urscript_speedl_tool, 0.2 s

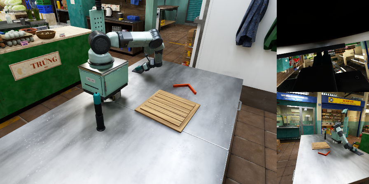R 2 628 1411, -81 47 36, -41 0 -91, 6. Camera 649, 1 53 85, 100 -2 0

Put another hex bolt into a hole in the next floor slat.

speedl(in_tool([-0.004, 0.000, -0.002, 0.00, 0.00, 0.00]), a=5)
rq_move(255)
